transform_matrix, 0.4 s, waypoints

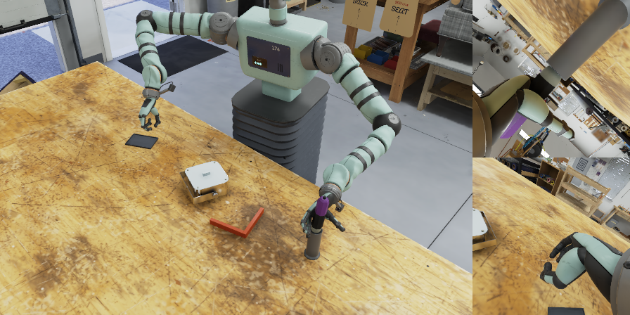R 504 -248 139, 3 34 -94, 100 -8 0, 4, tips 15 27 90, 15 52 91, 5 36 62. L 625 496 153, 72 69 -7, -69 73 4, 81, tips 13 9 104, 18 -87 105, 4 -88 106. Base. Camera 1424 748 1026, -65 -45 -61, -56 83 0
right matrix: 0.078 0.997 0.027 0.504 0.936 -0.083 0.342 -0.248 0.343 -0.001 -0.939 0.139; gripper: 0.004; thumb: 0.015 0.027 0.090; index: 0.015 0.052 0.091; middle: 0.005 0.036 0.062
left matrix: -0.080 -0.687 0.722 0.625 -0.024 0.726 0.688 0.496 -0.997 0.038 -0.074 0.153; gripper: 0.081; thumb: 0.013 0.009 0.104; index: 0.018 -0.087 0.105; middle: 0.004 -0.088 0.106
base: 0.000 0.000 0.000

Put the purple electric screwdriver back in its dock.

right matrix: 0.077 0.997 0.027 0.504 0.936 -0.081 0.342 -0.247 0.343 -0.001 -0.939 0.139; thumb: 0.015 0.028 0.090
left matrix: -0.079 -0.685 0.724 0.612 -0.022 0.727 0.686 0.483 -0.997 0.038 -0.072 0.153; thumb: 0.012 0.010 0.103; index: 0.018 -0.089 0.104; middle: 0.004 -0.090 0.105
